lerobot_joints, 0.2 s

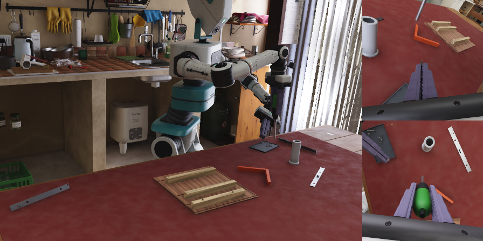R joints 91 46 -74 98 -89 104 12, 486 -227 259, 7 1 -100, 64 -77 3, 30. L joints 53 33 -80 94 -66 34 -32, 430 -83 89, 0 -89 -45, -85 -24 47, 2. Torso joints 354. Base. Camera 589 -1949 702, -29 91 -29, 95 31 5
{"right_j1.pos": 91.4, "right_j2.pos": 45.6, "right_j3.pos": -74.0, "right_j4.pos": 98.1, "right_j5.pos": -89.0, "right_j6.pos": 103.8, "right_j7.pos": 12.4, "right_grip.pos": 23, "left_j1.pos": 53.4, "left_j2.pos": 33.4, "left_j3.pos": -79.9, "left_j4.pos": 93.6, "left_j5.pos": -66.2, "left_j6.pos": 33.5, "left_j7.pos": -31.5, "left_grip.pos": 2, "t1.pos": 353.8, "forward.pos": 0.0, "left.pos": 0.0, "turn_left.pos": 0.0}

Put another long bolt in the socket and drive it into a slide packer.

{"right_j1.pos": 97.7, "right_j2.pos": 41.5, "right_j3.pos": -78.5, "right_j4.pos": 98.1, "right_j5.pos": -83.7, "right_j6.pos": 102.9, "right_j7.pos": 13.5, "right_grip.pos": 0, "left_j1.pos": 47.6, "left_j2.pos": 33.4, "left_j3.pos": -73.6, "left_j4.pos": 92.9, "left_j5.pos": -61.6, "left_j6.pos": 34.8, "left_j7.pos": -46.6, "left_grip.pos": 3, "t1.pos": 344.4, "forward.pos": -0.1, "left.pos": 0.0, "turn_left.pos": 0.0}
